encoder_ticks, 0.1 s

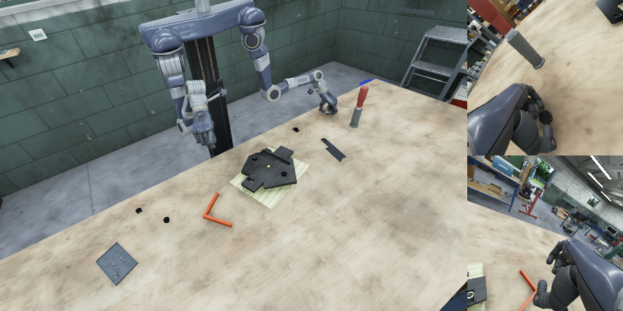R joints 20 9 -27 134 -17 -91 28, 443 -227 279, 32 0 -95, 85 -43 29, 19, tips 17 23 106, 17 71 108, 6 44 74, -10 40 66, -22 39 60. L joints 48 18 37 72 24 -73 -71, 292 581 -2, 0 0 -100, -95 -31 0, 19, tips 16 -23 107, 17 -71 108, 6 -43 75, -10 -40 66, -22 -39 59. Torso joints 632. Base. Camera 1070 -433 829, -67 30 -68, 50 86 -12
2279,2148,1745,3569,1851,1018,2363,19,17,23,106,17,71,108,6,44,74,-10,40,66,-22,39,60,2594,2258,2465,2865,2326,1221,1239,19,16,-23,107,17,-71,108,6,-43,75,-10,-40,66,-22,-39,59,632,0,0,2048

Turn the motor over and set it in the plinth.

2279,2148,1745,3569,1851,1018,2363,19,17,23,106,17,71,108,6,44,74,-10,40,66,-22,39,60,2594,2258,2465,2865,2326,1222,1240,11,17,-28,107,17,-66,108,6,-43,74,-10,-40,66,-21,-39,59,632,0,0,2048
